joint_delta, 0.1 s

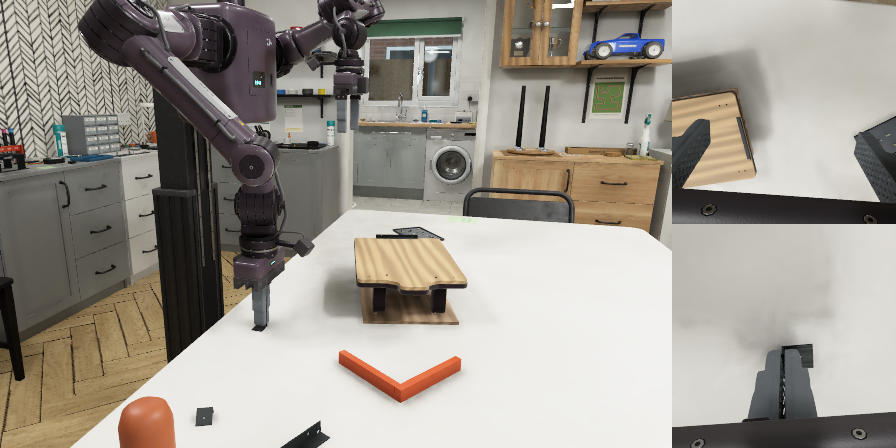R joints 87 82 -132 99 -45 -7 -74, 320 -459 17, -1 0 -100, -2 -100 0, 1. L joints 116 8 -96 105 -80 24 -172, 373 -45 336, 0 0 -100, 0 100 0, 110. Torso joints 780. Base. Camera 663 -1196 395, -26 93 -25, 96 27 1

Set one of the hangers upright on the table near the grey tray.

R506508503507493498500499 L509509491511518503525500 T501
